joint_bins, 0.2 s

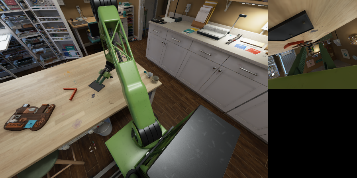R joints 16 47 121 57 72 18, 661 30 74, -22 88 -42, -98 -19 10, 40. Torso joints 555. Base. Camera -2 144 710, 48 -41 -78, -65 -76 0

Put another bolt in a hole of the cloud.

128 128 128 128 128 128 98 128 128 125 124
